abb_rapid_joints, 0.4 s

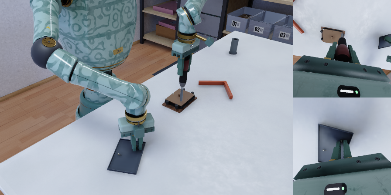R joints 73 39 -93 72 -125 79 -134, 532 -281 778, 0 0 -100, 53 85 0, 10. L joints 98 10 -101 79 -116 95 40, 506 10 950, 0 -1 -100, 0 -100 1, 34. Torso joints 331. Base. Camera 1022 -780 1446, -55 62 -55, 75 67 0
T_ROB_R: MoveAbsJ [73.5,39.0,-93.4,72.4,-125.2,79.4,-134.1], vmax, fine, tool0;
T_ROB_R: g_MoveTo 9.5;
T_ROB_L: MoveAbsJ [98.0,9.6,-100.7,78.9,-115.6,95.4,40.4], vmax, fine, tool0;
T_ROB_L: g_MoveTo 34.2;
Set_torso [330.7];
Set_base [0.0,0.0,0.0];

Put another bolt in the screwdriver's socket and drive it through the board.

T_ROB_R: MoveAbsJ [73.2,38.7,-93.3,71.8,-125.1,79.0,-134.2], vmax, fine, tool0;
T_ROB_R: g_MoveTo 9.8;
T_ROB_L: MoveAbsJ [98.1,9.6,-100.7,78.9,-115.6,95.4,40.4], vmax, fine, tool0;
T_ROB_L: g_MoveTo 24.5;
Set_base [0.0,-0.2,0.0];
